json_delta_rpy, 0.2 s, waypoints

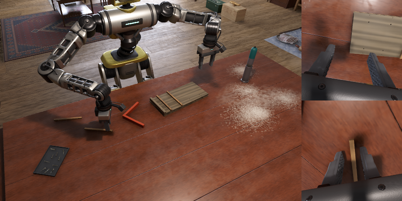R 428 -275 40, -2 1 -100, 92 -40 -2, 30. L 360 320 178, 0 0 -100, 0 -100 0, 60. Base. Camera 1241 -427 880, -69 32 -65, 43 90 -1

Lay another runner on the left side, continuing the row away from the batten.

{"right": {"position": {"x": 2.4, "y": 3.3, "z": -14.0}, "rotation": {"roll": -0.4, "pitch": -0.9, "yaw": -7.0}}, "left": {"position": {"x": 0.0, "y": -0.1, "z": 0.0}}, "base": {"forward": -0.2, "left": 0.0, "turn_left": 0.0}}
